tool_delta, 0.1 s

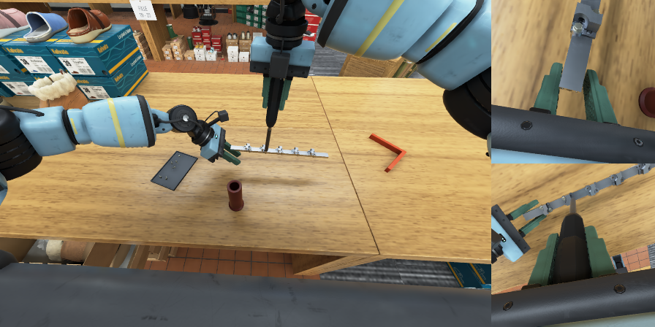R 66 228 353, -1 100 -2, 98 1 -22, 28. L -31 436 356, 68 74 -2, 0 -3 -100, 25. Base. Camera 1256, 0 80 60, 100 0 0

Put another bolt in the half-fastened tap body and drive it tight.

R507514488500501500472 L481501461501483493498 B500500500
